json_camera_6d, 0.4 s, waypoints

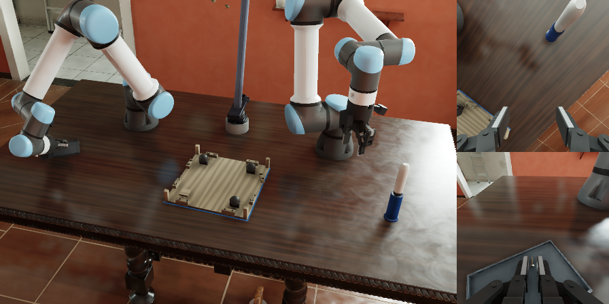R -669 -37 1898, 14 -6 99, 99 10 -14, 11. L 376 -25 1430, 0 82 57, 43 51 -74, 63. Camera 1075, 1 -83 -56
{"right": {"position": [-0.669, -0.037, 1.898], "rotation": [0.094, -0.993, -0.076, 0.985, 0.104, -0.137], "gripper": 0.011}, "left": {"position": [0.376, -0.025, 1.430], "rotation": [0.904, -0.241, 0.354, 0.428, 0.513, -0.744], "gripper": 0.063}}

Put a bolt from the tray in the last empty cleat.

{"right": {"position": [-0.668, -0.034, 1.912], "rotation": [0.094, -0.993, -0.075, 0.985, 0.104, -0.136], "gripper": 0.011}, "left": {"position": [0.376, -0.025, 1.430], "rotation": [0.904, -0.242, 0.353, 0.428, 0.513, -0.744], "gripper": 0.063}}
